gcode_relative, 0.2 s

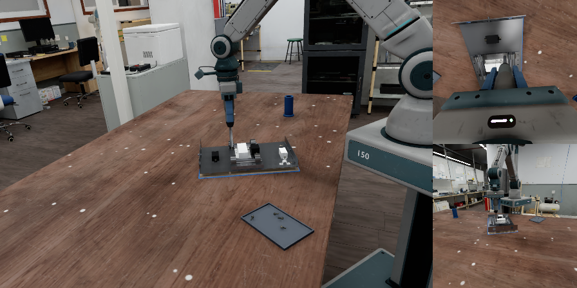R 316 -464 148, 0 1 -100, -51 -86 0, 34. Base. Camera 864 394 497, -45 -80 -40, -85 52 -7

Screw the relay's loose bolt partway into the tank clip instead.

G91 G1 X-0.1 Y0.5 Z-2.1 A0.0 B0.0 C0.0 S0.2
